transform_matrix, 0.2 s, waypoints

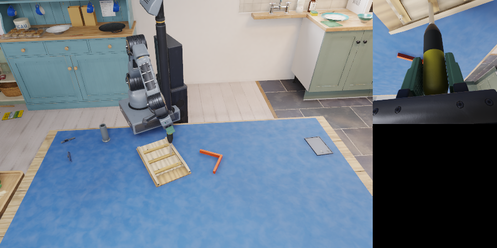R 47 446 208, -28 4 -96, -15 -99 0, 32. Base. Camera 454 1475 1085, -35 -71 -61, -89 46 -3
matrix: 0.948 -0.152 -0.279 0.047 -0.146 -0.988 0.043 0.446 -0.282 0.000 -0.959 0.208; gripper: 0.032
base: 0.000 0.000 0.000

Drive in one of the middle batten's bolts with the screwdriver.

matrix: 0.947 -0.153 -0.282 0.047 -0.147 -0.988 0.042 0.446 -0.285 0.001 -0.959 0.201; gripper: 0.000
